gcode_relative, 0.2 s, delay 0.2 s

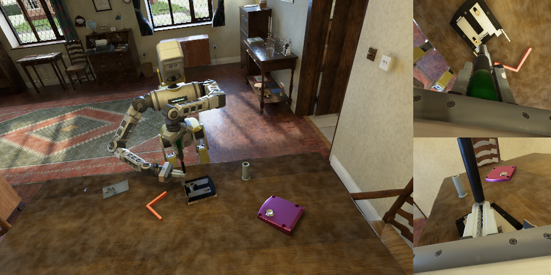R 451 -87 131, 45 88 -13, 89 -45 2, 5. L 458 -79 308, 0 1 -100, 57 -82 -1, 35. Base. Camera 1386 -146 987, -80 18 -57, 29 95 -11

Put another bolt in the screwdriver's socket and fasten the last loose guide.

T1 G91 G1 X0.2 Y-0.2 Z-1.6 A0.0 B0.0 C0.0 S0.0
T2 G91 G1 X0.0 Y0.0 Z0.0 A0.0 B0.0 C0.0 S0.4
